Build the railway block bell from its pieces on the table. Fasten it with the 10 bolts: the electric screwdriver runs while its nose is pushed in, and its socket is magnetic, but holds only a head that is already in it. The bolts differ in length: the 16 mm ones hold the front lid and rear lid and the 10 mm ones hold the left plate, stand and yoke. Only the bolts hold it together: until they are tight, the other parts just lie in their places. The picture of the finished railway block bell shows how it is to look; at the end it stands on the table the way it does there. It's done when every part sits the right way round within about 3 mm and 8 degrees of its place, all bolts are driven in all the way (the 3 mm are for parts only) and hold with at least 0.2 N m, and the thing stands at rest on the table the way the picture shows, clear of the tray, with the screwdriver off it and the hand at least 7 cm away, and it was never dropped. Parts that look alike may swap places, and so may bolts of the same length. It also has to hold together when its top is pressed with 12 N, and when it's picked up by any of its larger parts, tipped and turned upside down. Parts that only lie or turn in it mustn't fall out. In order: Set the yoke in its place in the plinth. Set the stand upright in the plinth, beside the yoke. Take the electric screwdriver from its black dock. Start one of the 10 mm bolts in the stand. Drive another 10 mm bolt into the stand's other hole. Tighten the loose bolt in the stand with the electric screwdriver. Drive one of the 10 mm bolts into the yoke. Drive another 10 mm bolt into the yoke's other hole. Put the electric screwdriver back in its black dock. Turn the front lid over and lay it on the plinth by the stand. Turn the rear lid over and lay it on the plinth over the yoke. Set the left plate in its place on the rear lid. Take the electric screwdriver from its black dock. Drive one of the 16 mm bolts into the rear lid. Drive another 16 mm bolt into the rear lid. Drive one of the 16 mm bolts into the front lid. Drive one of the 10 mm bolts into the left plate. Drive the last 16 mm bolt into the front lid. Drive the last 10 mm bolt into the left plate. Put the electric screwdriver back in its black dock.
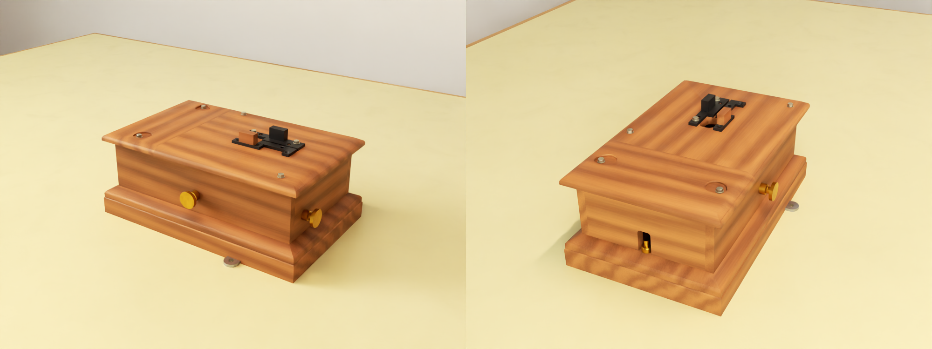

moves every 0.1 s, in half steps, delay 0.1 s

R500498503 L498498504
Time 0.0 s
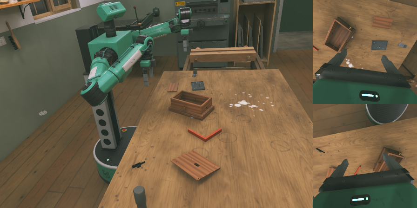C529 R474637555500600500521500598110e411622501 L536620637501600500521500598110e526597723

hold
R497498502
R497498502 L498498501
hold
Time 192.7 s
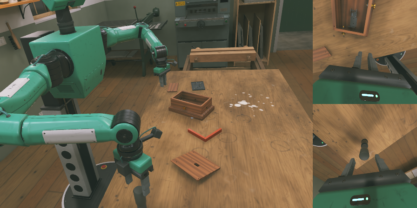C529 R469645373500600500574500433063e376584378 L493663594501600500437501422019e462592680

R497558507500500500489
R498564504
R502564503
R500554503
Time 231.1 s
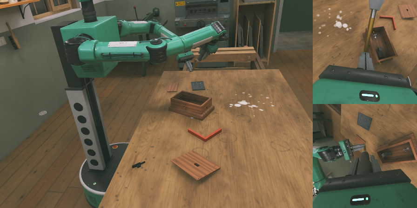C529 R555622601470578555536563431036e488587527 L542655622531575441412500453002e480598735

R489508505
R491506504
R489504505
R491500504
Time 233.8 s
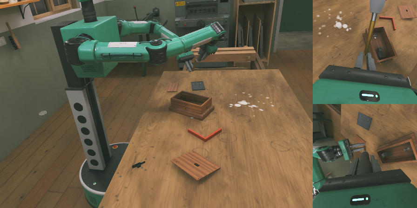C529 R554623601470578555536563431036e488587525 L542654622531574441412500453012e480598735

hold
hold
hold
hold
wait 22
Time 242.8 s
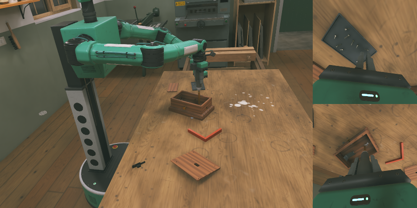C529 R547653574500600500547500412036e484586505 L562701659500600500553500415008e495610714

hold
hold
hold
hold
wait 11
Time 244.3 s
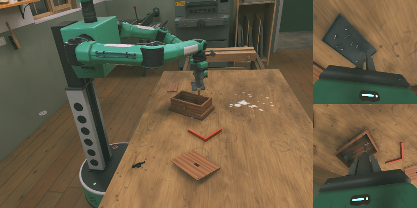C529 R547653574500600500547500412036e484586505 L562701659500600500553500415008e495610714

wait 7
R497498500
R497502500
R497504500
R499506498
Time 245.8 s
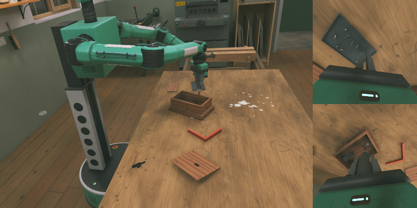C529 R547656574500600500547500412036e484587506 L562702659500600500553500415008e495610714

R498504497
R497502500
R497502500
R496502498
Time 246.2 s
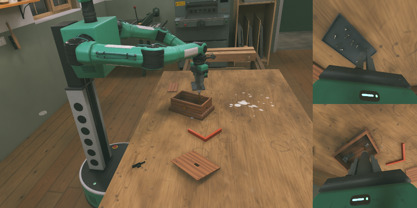C529 R547658574500600500547500412036e484588506 L562701659500600500553500415008e495610714

R496496498
hold
hold
hold
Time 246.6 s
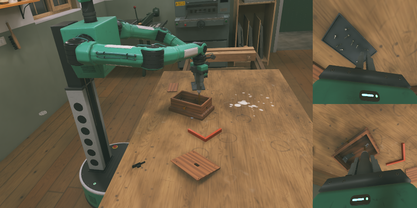C529 R547658574500600500547500412036e484588506 L562702659500600500553500415008e495610714

hold
hold
hold
hold
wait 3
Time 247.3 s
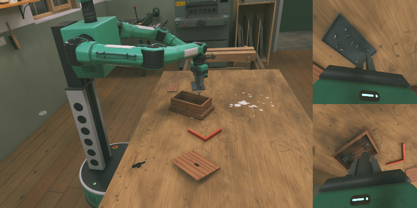C529 R547658574500600500547500412036e484588506 L562701659500600500553500415008e495610714

hold
hold
hold
hold
hold
hold
hold
hold
hold
hold
hold
hold
hold
hold
hold
hold
hold
hold
hold
hold
hold
hold
hold
hold
hold
hold
hold
hold
hold
hold
hold
hold
hold
hold
hold
R498496497
hold
hold
hold
R497496500
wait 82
R494498499
hold
R494500499
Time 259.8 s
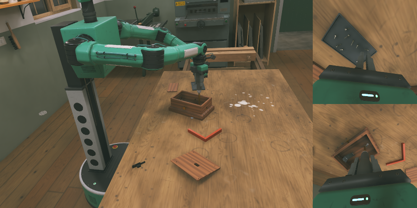C529 R547658574501600500547500412036e484588506 L562701659500600500553500415008e495610714

hold
hold
R496498498
R494498499
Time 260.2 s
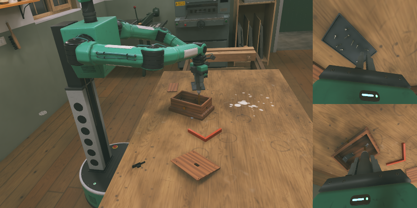C529 R546658574500600500547500412036e483588506 L562701659500600500553500415008e495610714

R497500500
R500498497
R500498497
hold
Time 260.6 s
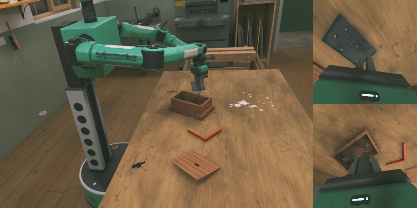C529 R547659574500600500547500412036e484588506 L562701659500600500553500415008e495610714

hold
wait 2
Re501512504
hold
hold
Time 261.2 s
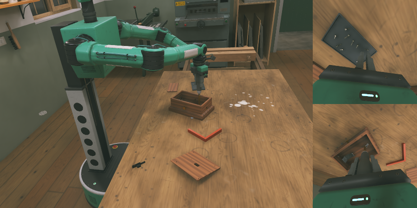C529 R547659574500600500547500412036e483589506 L562701659500600500553500415008e495610714

hold
hold
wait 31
R497498500
hold
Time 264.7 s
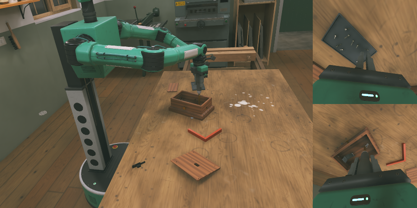C529 R547659574500600500547500412036e483590506 L562701659500600500553500415008e495610714

R496500498
R496496498
hold
hold
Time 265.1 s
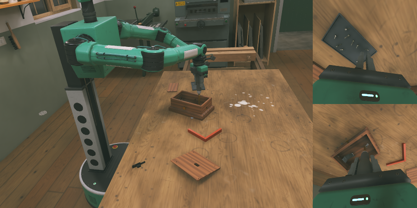C529 R547659574501600500547500412036e483590506 L562702659500600500553500415008e495610714

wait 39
R497496500
R500498503
R497498502
R493496500
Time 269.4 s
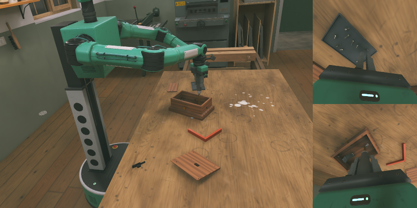C529 R547659574500600500547500412036e484590506 L562701659500600500553500415008e495610714

R493496497
R497496492
R501496494
R503498498
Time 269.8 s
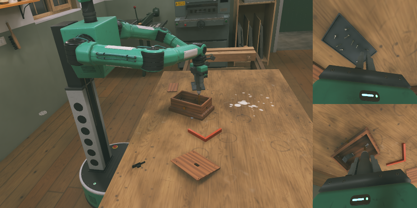C529 R546659574501600500547500412036e483590505 L562702659500600500553500415008e495610714

R501498502
R498498504
R495498503
R493498500
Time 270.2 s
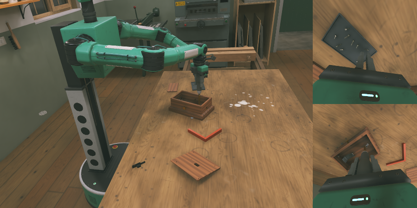C529 R547659574500600500547500412036e484590507 L562701659500600500553500415008e495610714

R493498497
hold
R498500497
R499504498
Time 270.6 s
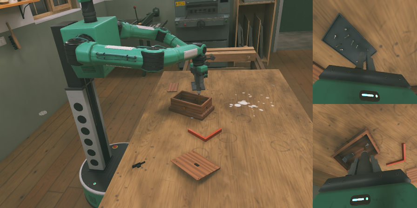C529 R546659574501600500547499412036e483590506 L562701659500600500553500415008e495610714

R499506498
R497510500
R497510500
hold
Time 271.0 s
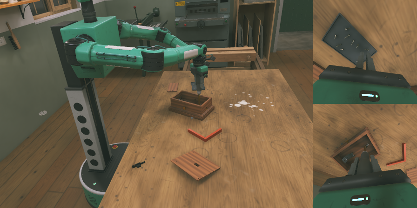C529 R547660574500600500547500412036e483590506 L562701659500600500553500415008e495610714

hold
hold
hold
hold
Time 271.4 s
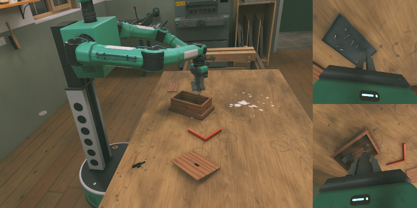C529 R547660574500600500547500412036e484590506 L562701659500600500553500415008e495610714

hold
hold
hold
hold
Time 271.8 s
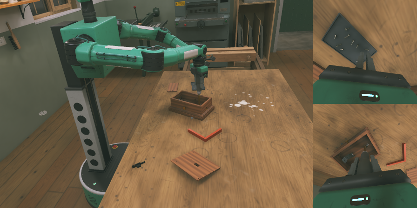C529 R547660574500600500547500412036e484590506 L562701659500600500553500415008e495610714

hold
hold
hold
R496504498
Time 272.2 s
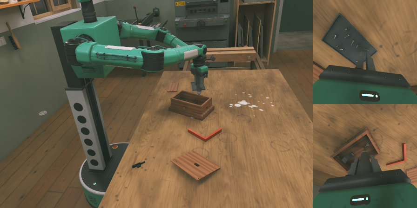C529 R547660574500600500547500412036e484590506 L562701659500600500553500415008e495610714

R496500498
R498496497
R496496498
hold
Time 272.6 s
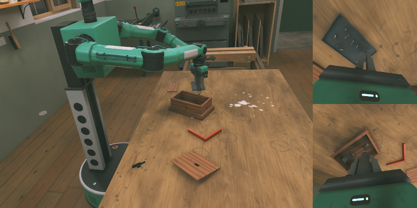C529 R547660574500600500547500412036e483590506 L562701659500600500553500415008e495610714

R496498498
hold
hold
hold
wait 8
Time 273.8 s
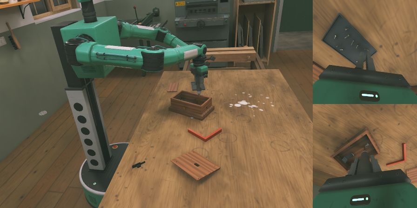C529 R547660574501600500547500412036e483590506 L562701659500600500553500415008e495610714

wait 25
L495492503500506500500
R496494498 L494488509500512500500
R497488500 L493482517500520500500
R498480501 L490478524500526500500
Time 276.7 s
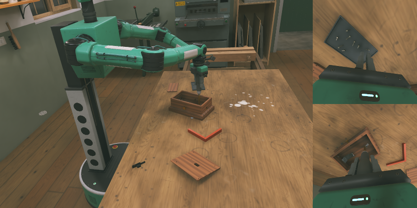C529 R546660574501600500547500412036e483590506 L561700660500600500548500412008e495609715

R498470501 L491482528500528500500
R497464500 L492492527500526500500
R497454500 L494504519500520500500
R497442500501500502500 L495514511500512500500
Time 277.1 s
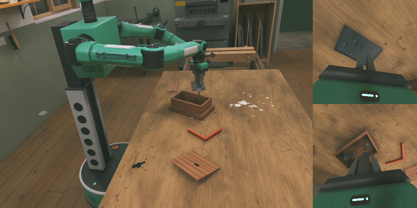C529 R547654574501600500547500412036e483588506 L560698666500600500530500405008e492607719

R500428503507500503500 L497514502
R502416506515500507500 L498510497
R508404511522500511500 L498504497
R513392515530500515500
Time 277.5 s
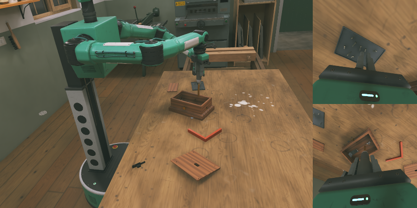C529 R547639575497600507547508412036e483582505 L560701667500600500527500404008e492608719

R514392520534500518500
R512392521538500520500
R510390522538500520500
R510390522538500520500
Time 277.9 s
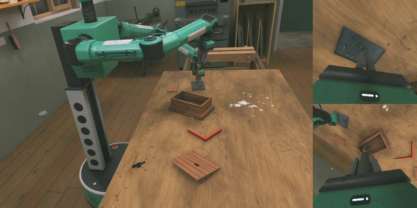C529 R551617580484593532544536418036e484578507 L560701667500600500527500404008e492609719

R509400520534500518500
R506414515528500515500
R504436509520500511500
R502458506515500507500
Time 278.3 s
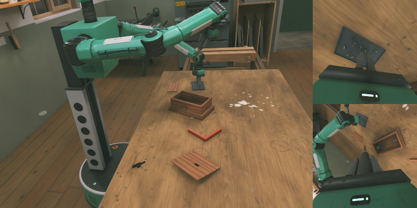C529 R553598584473581552538558428036e486574514 L560701667500600500527500404008e492609719

R501480502
R497490500
hold
hold
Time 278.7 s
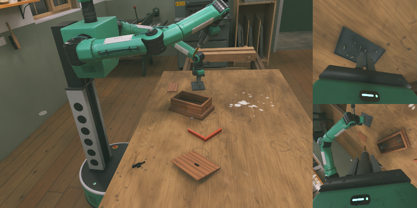C529 R554594584471578555537562431036e486573517 L560701667500600500527500404008e492609719

hold
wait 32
L499500498502502499500
L500504500
L498508501499502498500
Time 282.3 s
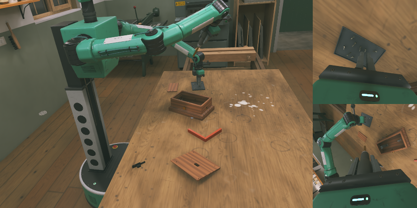C529 R554594584471578555537562431036e486573516 L560702667500600501526501403008e492609719

L497510502499502498500
L496510501
L496508498
L498506497
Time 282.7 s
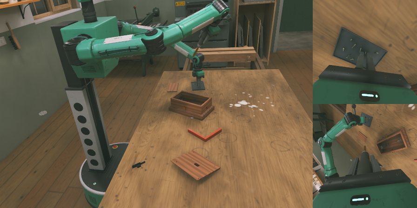C529 R554594584471578555537562431036e486573516 L560704667501600500525500403008e492610719

L499504498
hold
L497500500
L497500500500500500492
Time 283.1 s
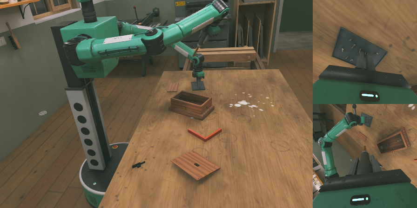C529 R554594584471578555537562431036e486573516 L560705667501600500525500403008e492610718

hold
hold
hold
hold
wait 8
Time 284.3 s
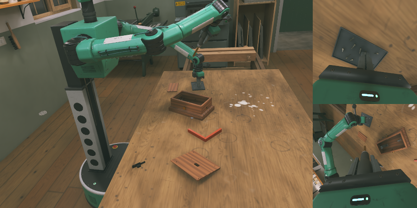C529 R554594584471578555537562431036e486573516 L560705667500600500525500403002e492610719

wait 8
R496498498
R497504502 L496496498
R496512505 L496490498
R489526512 L494476492499506498500
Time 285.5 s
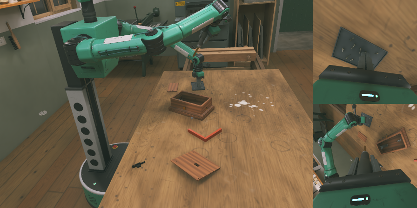C529 R554595585471578555537562431036e486573517 L560705667500600500525500403002e492610719

R483540517503502500500 L489460484495514496500
R476558524 L478448469489526491500
R473568528 L470442457484538487500
R474570533 L462440446480548482500
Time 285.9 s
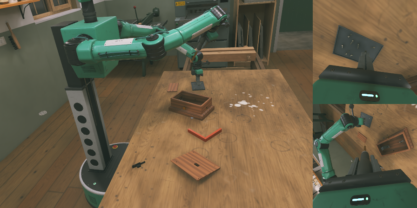C529 R552604589472578556536563431036e486579514 L558698664504600496515496401002e490607722

R474566533 L457436435477556477500
R476552529 L454434430476560473500
R483536521 L454434430477560470500e475480530
R489522512 L455432429479560466500
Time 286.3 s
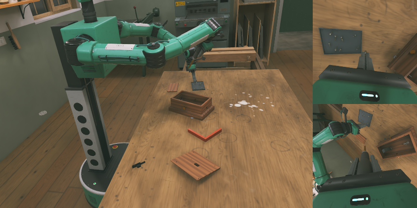C529 R547618596472578556536563431036e486588513 L550686651514596478475482405002e483603731

R493510507 L456430430481558462500
R494502502 L452430428484556460500
R496498501 L451430427486554459500
L454438434487546460500
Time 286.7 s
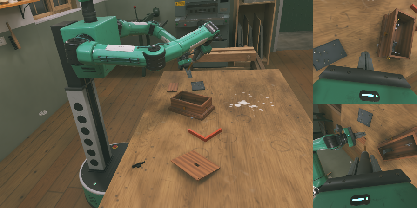C529 R546621598472578556536563431036e486590513 L540671637525587457434483427002e478600737

L462446449489538464500
L472458463492528474500
L482472474496518483500
R496496498 L490486485497508492500
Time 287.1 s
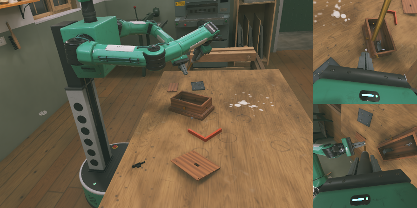C529 R546621598472578556536563431036e486590513 L533660626531576443413498450002e475599739

hold
hold
hold
hold
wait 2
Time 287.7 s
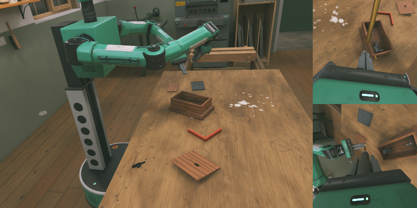C529 R546621598472578556536563431036e486590513 L532659624531574441412500453002e475599739

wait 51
R496498501
R494504502
R492510506
R491514509
R491514511
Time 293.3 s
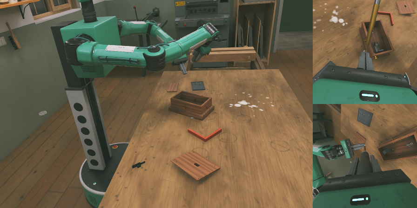C529 R545623599472578556536563431036e486591513 L532659624531574441412500453002e475599739

R491510509
R492506506
R492504503 L497496500
R493502500
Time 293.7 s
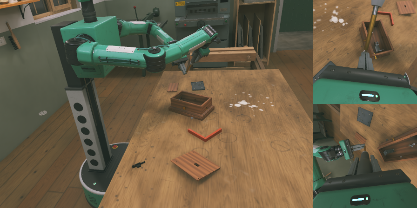C529 R544626601472578556536563431036e486593514 L532659624531574441412500453002e475599739

R496500501
hold
R498498501
R496498501 L498496497
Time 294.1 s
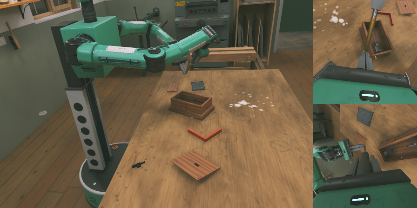C529 R544627602472578556536563431036e486593514 L532659624531574441412500453002e475599739

hold
R493498497
hold
R496500498500500500500 L498496497
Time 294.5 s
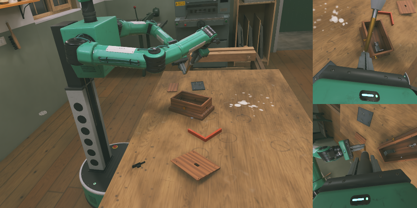C529 R544627602472578556536563431036e485593514 L532659624531574441412500453002e475599739

R498500501
L499496498499500498500
R495498503
R494500502
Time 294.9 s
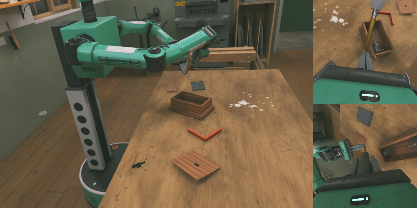C529 R544627602472578556536563431036e486593514 L532659625531574441412500453002e475599739

R492504503
R491508504
R492508506
R492506506
